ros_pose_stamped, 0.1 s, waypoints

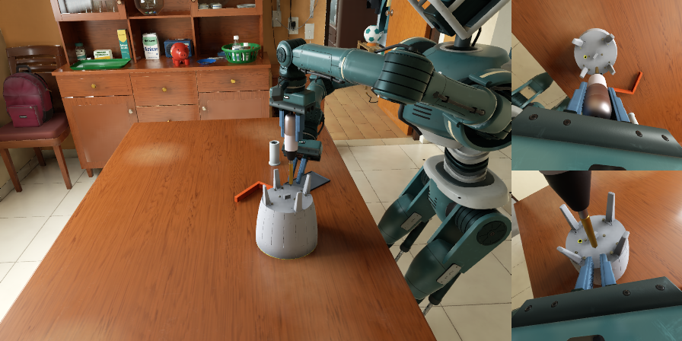R 465 58 166, 31 71 -64, 92 -39 1, 13. L 480 88 319, -1 0 -100, 72 -69 0, 36. Base. Camera 595 1004 716, -2 -88 -48, -100 3 -3
right_pose: {position: {x: 0.4645, y: 0.0578, z: 0.1665}, orientation: {x: -0.754, y: -0.500, z: -0.358, w: 0.232}}
right_gripper: {position: 0.0131}
left_pose: {position: {x: 0.4797, y: 0.0876, z: 0.3194}, orientation: {x: -0.919, y: -0.394, z: 0.005, w: 0.000}}
left_gripper: {position: 0.0359}
base: {forward: 0.0000, left: 0.0000, turn_left: 0.000}

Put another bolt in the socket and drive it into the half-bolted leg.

right_pose: {position: {x: 0.4529, y: 0.0278, z: 0.1827}, orientation: {x: -0.754, y: -0.499, z: -0.357, w: 0.233}}
right_gripper: {position: 0.0001}
left_pose: {position: {x: 0.4792, y: 0.0878, z: 0.3212}, orientation: {x: -0.959, y: -0.284, z: 0.005, w: 0.001}}
left_gripper: {position: 0.0004}
base: {forward: 0.0000, left: -0.0002, turn_left: 0.000}
